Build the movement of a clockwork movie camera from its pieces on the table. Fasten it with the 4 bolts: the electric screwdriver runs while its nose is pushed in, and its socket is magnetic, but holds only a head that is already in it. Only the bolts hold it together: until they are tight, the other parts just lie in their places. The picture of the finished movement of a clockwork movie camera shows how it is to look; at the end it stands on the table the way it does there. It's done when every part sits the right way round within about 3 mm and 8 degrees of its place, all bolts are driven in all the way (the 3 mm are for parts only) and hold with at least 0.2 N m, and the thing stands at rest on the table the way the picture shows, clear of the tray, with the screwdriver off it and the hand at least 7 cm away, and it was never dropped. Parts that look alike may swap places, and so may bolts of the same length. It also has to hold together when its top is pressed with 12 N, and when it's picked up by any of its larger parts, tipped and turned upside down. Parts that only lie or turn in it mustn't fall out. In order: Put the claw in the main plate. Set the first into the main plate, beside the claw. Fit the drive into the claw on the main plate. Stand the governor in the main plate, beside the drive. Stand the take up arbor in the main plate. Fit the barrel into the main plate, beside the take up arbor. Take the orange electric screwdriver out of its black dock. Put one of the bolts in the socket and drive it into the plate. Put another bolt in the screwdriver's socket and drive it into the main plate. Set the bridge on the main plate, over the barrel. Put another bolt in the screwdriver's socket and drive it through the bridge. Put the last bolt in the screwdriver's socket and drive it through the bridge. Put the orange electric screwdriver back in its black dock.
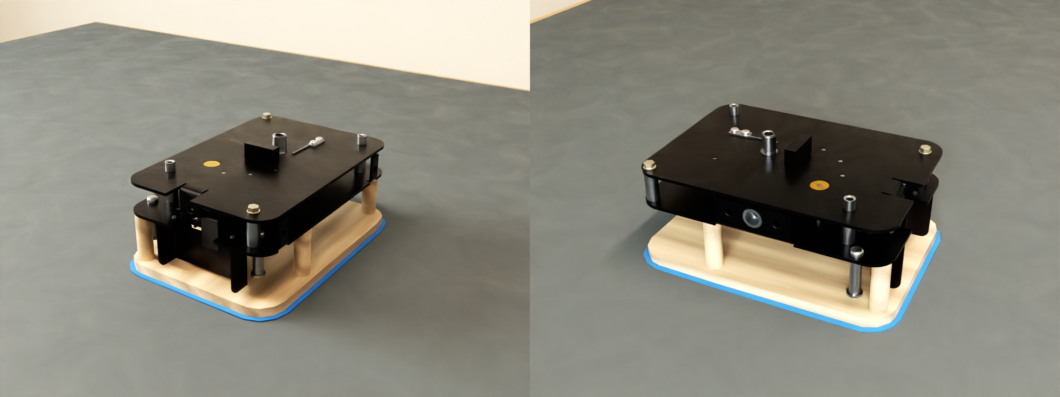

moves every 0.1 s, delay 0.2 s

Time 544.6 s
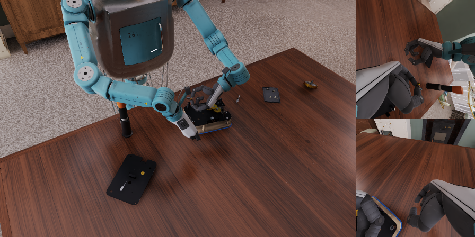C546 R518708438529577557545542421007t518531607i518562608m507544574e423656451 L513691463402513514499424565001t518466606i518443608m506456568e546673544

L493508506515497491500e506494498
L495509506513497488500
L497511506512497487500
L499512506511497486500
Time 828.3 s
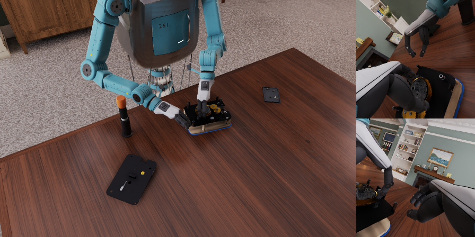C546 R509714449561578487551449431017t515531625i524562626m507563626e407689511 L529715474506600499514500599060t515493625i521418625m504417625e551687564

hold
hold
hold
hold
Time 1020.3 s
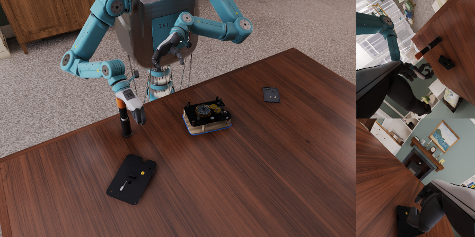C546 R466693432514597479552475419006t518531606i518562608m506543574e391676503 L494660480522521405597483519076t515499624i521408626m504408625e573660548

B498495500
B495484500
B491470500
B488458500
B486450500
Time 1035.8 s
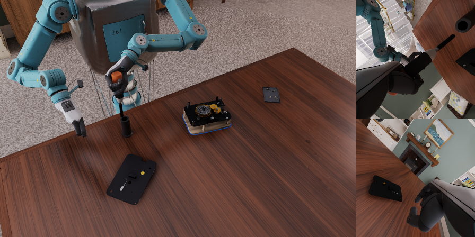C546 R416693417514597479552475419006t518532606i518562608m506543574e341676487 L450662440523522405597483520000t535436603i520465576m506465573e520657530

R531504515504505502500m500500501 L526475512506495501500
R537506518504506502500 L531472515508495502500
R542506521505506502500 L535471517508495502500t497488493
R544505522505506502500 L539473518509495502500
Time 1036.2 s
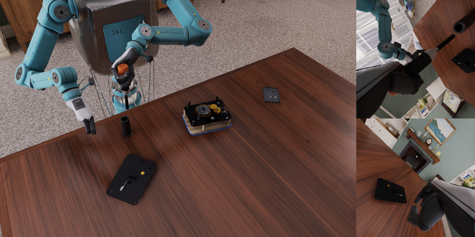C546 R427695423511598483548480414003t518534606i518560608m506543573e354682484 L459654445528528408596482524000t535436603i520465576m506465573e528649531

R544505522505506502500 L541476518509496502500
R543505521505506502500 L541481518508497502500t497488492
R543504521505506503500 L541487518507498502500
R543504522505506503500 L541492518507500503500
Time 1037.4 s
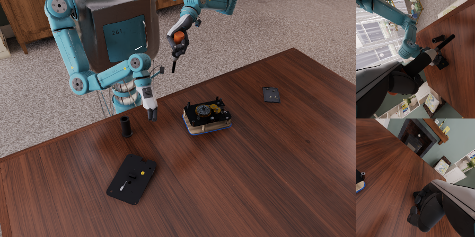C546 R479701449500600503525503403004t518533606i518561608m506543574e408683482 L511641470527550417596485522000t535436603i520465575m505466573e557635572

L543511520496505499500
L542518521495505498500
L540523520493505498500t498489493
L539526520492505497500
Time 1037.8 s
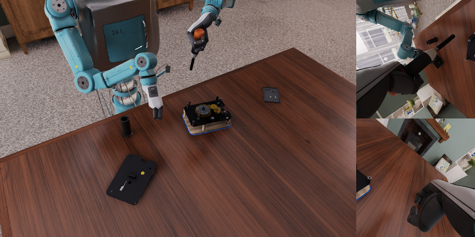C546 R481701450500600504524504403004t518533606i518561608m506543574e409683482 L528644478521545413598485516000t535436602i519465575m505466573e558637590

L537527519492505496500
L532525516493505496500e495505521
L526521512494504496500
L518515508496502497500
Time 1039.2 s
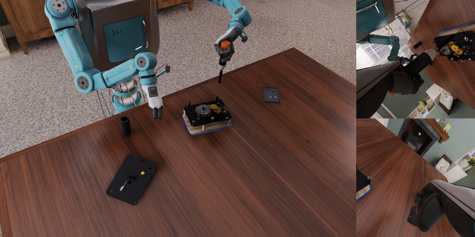C546 R481702450500600504524504403004t518533606i518561608m506543574e409683482 L552661489514526405597480509000t536436603i519466574m505466573e555642605

Lt498490493 B502516500
B502523500
B503530500
Lm502492477 B503536500
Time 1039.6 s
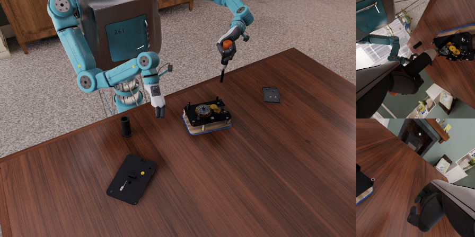C546 R486702453500600504524504403004t518533606i518561608m506543574e415683485 L557661492514526405597479509000t536436602i519466574m505466573e561642608

Lt498490494 B504541500
B504546500
B505551500
Lm501492477 B505555500
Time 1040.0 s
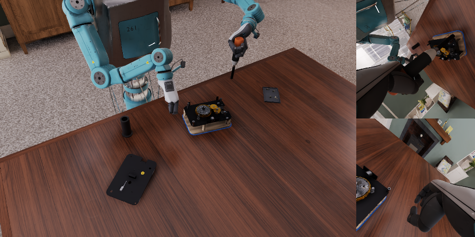C546 R501702461500600504524504403004t518533606i518561608m506543574e432683494 L572660500514526405597479509000t536436602i519466574m506466573e577642617

B506559500
B506563500
B506565500
B506567500
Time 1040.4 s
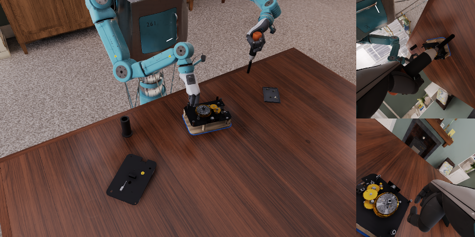C546 R524702473500600504524504403004t518533606i518561608m506543574e455683506 L594660512514526405597479509000t536436603i519466574m506466573e600642629

B506569500
B506570500
B507569500
B507569500
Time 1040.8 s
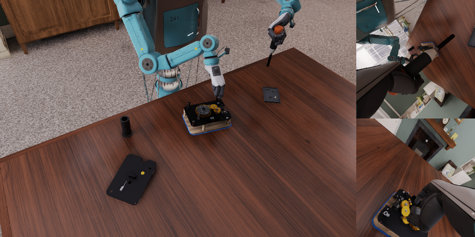C546 R551702487500600504524504403004t518533606i518561608m506543574e483683521 L622661526514526405597479509000t536436603i519466574m506466573e628642644

Lm500492477 B506568500
B506566500
B506563500
B506561500
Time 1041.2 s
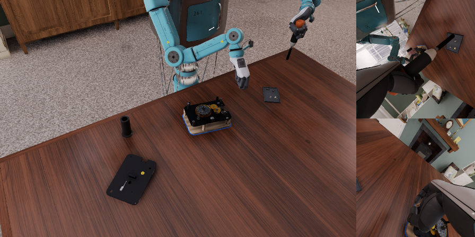C546 R579702502500600504524504403004t518533606i518561608m506543574e510683535 L649661541514526405597480509000t536436603i519466574m505466573e655642658

B505557500
Lm501492477 B505553500
B505548500
B504543500
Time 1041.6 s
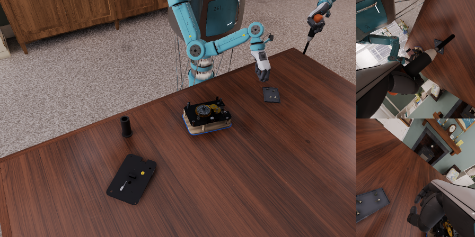C546 R603702514500600504524504403004t518533606i518561608m506543574e533683547 L674661553514526405598480509000t536436603i519466574m505466573e678642670

B503537500
B503532500
B502526500
B502519500
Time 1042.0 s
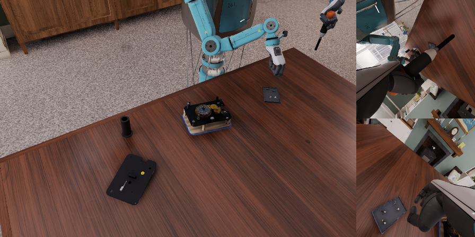C546 R619701523500600504524504403004t518533606i518561608m506543574e549683555 L690661562514526405598480509000t536436603i519466574m505466573e694642678

B501512500
B501505500
hold
hold
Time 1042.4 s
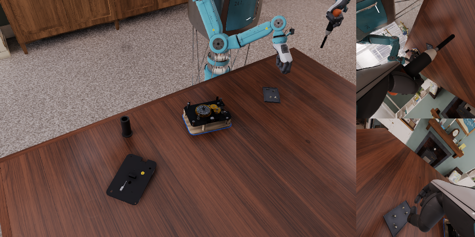C546 R626702527500600504524504403004t518533606i518561608m506543574e554683558 L697661566514526405598480509000t536436603i519466574m505466573e699642681

hold
hold
hold
hold
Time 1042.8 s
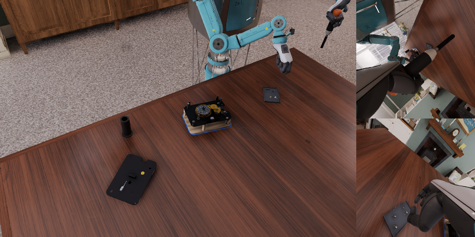C546 R626701526500600504524504403004t518533606i518561608m506543574e554683558 L696661565514526405597480509000t536436603i519466574m505466573e699642681

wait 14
Lm502492477
hold
hold
Lm501492477
hold
hold
hold
hold
hold
hold
hold
R500501500500498500500t500498500i500502500
R499502499500495500500
R498503498500491500500t500499500
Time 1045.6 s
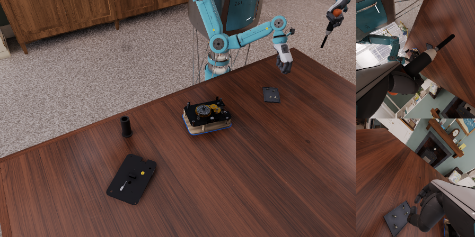C546 R626702526500600504525504403004t518533606i518561608m506543574e554683558 L697661565514526405597479509000t536436603i519466574m506466573e699642681

R498505497500487500500e485500492
R497507496500484500500e480497485
R497507496500482499500 Lm500492477
R497506496500482499500e481497488
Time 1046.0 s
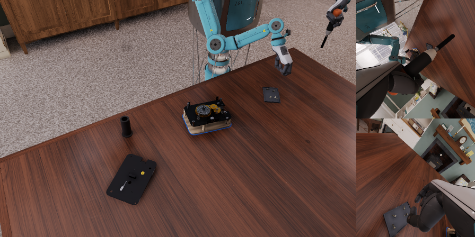C546 R625704525498600503542504409006t518532606i518562608m506543574e548682554 L697661565514526405597479509000t536436603i519466574m506466573e699642681

R497506497500483500500
R498506497500483500500e487501497
R498507497500482500500
R498507497500482500500 Lm501492477
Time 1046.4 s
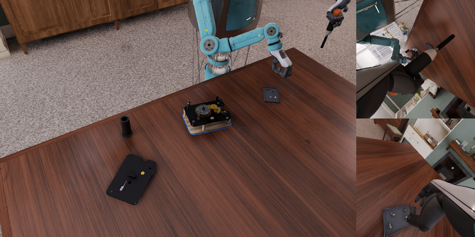C546 R624707524498600503565504424006t518532606i518562608m506543574e541682551 L696661565514526405597480509000t536436603i519466574m505466572e699642681

R498507496500483500500
R498507496501483499500
R497506496501482499500
R497506496500482500500
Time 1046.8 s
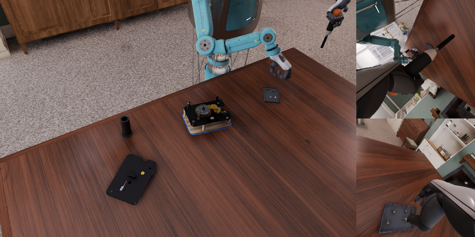C546 R623710522497600502582504444006t518532606i518562608m506543574e536681548 L696661565514526405597479509000t536436603i519466574m505466572e699642681

R498507496500483500500
R498508496500483500500
R498507496500483500500
R497506496500482499500
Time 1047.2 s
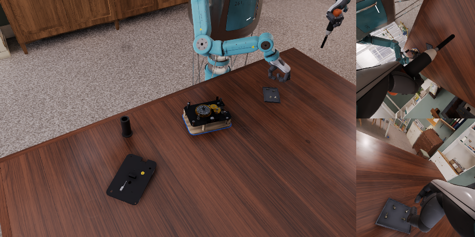C546 R622713520496600501594504467006t518532606i518562608m506543574e533678545 L697661565514526405597479509000t536436603i519466574m505466572e699642681

R497506497500482499500
R498506497500483500500
R498506497500483500500
R498506497500482500500
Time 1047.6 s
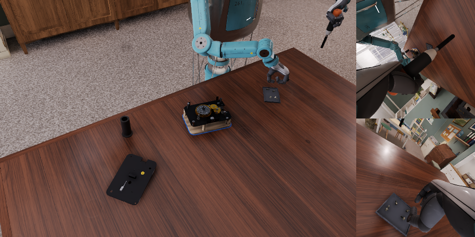C546 R620716519496600500600504494006t518532606i518562608m506543574e532675542 L696661565514526405597479509000t536436603i519466574m505466572e699642681

R498507496500482500500
R498507497500483500500
R497506497500484500500
R497506498500486500500
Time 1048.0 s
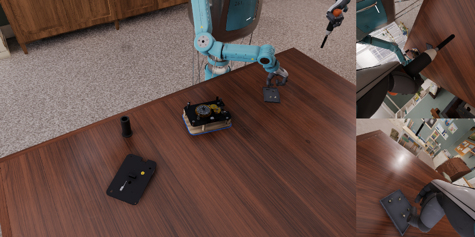C546 R619719517496600499598504520006t518532606i518562608m506543574e535673540 L696661565514526405597479509000t536436603i519466574m505466572e699642681

R498504498500490500500
R499502499500494500500
hold
R500500500
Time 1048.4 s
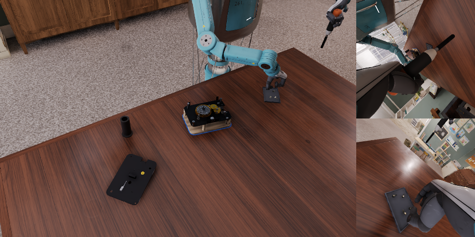C546 R619721516496600499593504535006t518532606i518562608m506543574e537671539 L696661565514526405597479509000t536436603i519466574m505466572e699642681

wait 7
Lm502492478
hold
hold
hold
hold
Lm501492478
hold
hold
hold
hold
hold
hold
Lm500492478
hold
hold
hold
hold
R500505500
R500511499
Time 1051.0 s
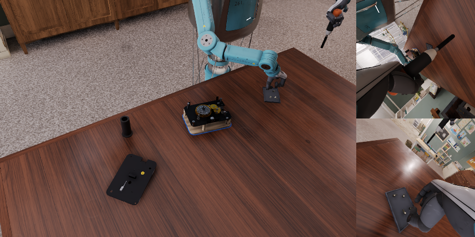C546 R619721516496600499593504536006t518532606i518562608m506543574e537671539 L696661565514526405597479509000t536436603i519466574m505466572e699642681

R500516499
R500519500
R499519500 Lm501492478
R499516500499501500500
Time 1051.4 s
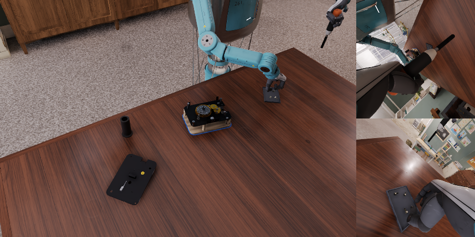C546 R619726516496600499593504536006t518532606i518562608m506543574e539673541 L696661565514526405597479509000t536436603i519466574m505466572e699642681

R499513500
R499512500500500500500
R500510500
R500506500
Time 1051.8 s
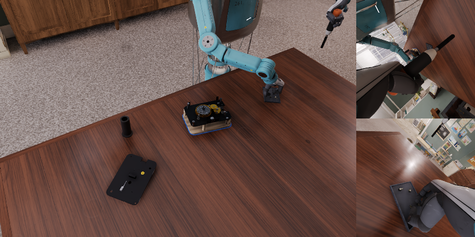C546 R618733516496600498594504535006t518532606i518562608m506543574e540674542 L696661565514526405597479509000t536436603i519466574m505466573e699642681

R499503500
hold
Li502489477
hold
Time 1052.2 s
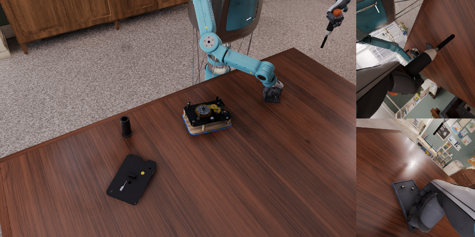C546 R618735516496600499593504535006t518532606i518562608m506543574e540674542 L696660565514526405597479509000t536436603i519466574m505466573e699642681

Re502503504
Ri499499500
hold
hold
hold
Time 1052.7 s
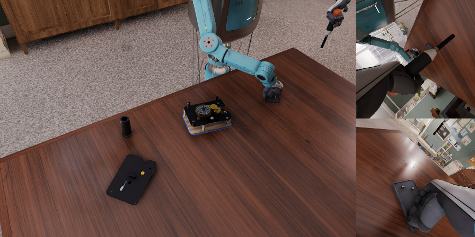C546 R618735516496600499593504535006t518532606i518562608m506543574e541675544 L696661565514526405597479509000t536436603i520466574m505466573e699642681

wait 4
Rt500504500i500496500
Rt500505500i501495500
hold
Ri501495500
Ri500495500
